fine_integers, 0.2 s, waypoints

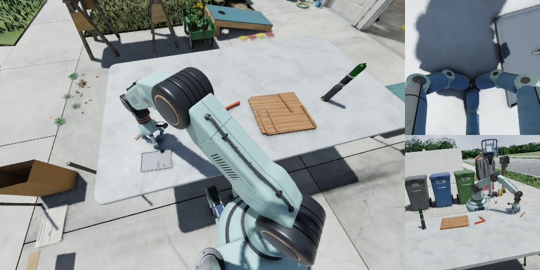R 390 356 3, -32 -6 -94, -61 77 17, 12, tips 0 -14 132, 12 7 133, -12 7 132. Base. Head -14 62. Camera 40 194 650, 46 -11 -88, -24 -97 0
39034,35594,261,9602,-26423,-848,1198,0,-1407,13218,1243,663,13257,-1174,729,13232,0,0,0,-2446,10811

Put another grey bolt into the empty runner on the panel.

39036,35632,110,9570,-26423,-854,0,0,-717,13312,433,244,13284,-559,378,13324,0,84,0,-2471,10793
